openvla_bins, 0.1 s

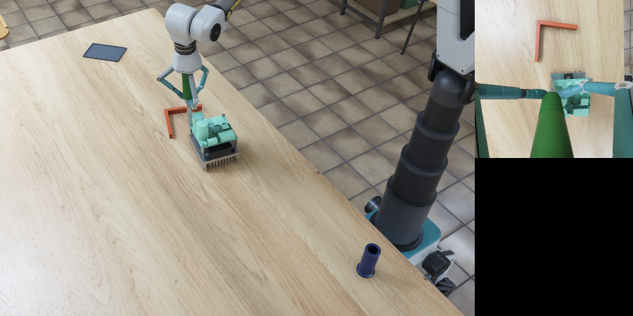R -142 -160 1505, -1 67 74, 98 13 -12, 21, tips 0 -18 165, 13 6 164, -16 7 165. Base. Camera 1141, 1 -69 -72

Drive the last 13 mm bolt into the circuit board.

128 128 128 128 128 128 9 128 128 128 128 128 128 128 128 128 128 128 128
